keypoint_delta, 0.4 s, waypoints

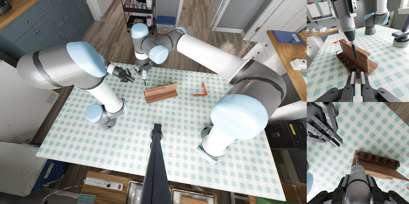R -64 559 486, -1 100 2, 87 0 50, 35. L -176 678 520, 87 39 -30, -39 16 -91, 10. Camera 842, 0 91 42, 100 0 0

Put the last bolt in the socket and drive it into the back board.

R512564508507500505491500496 L430480529475560544478547537
